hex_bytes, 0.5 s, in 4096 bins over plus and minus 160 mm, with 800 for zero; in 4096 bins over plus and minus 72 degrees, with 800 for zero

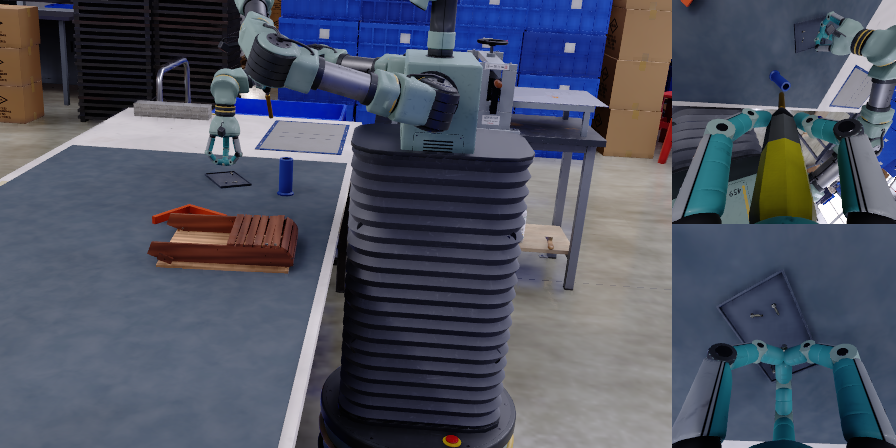R -305 606 2221, -1 100 -7, -88 2 48, 0, tips 0 -8 131, 6 4 131, -7 4 130. L -164 300 1951, 8 87 49, -73 -29 62, 27, tips 0 20 145, 21 -12 146, -18 -11 144. Base. Camera 652, 2 33 94, 100 -5 0

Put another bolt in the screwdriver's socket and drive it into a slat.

9762A96C8913A9688DFFF8008008008038028038008008007FB80F9CB800800800EA6800800800800800800800800800800800800
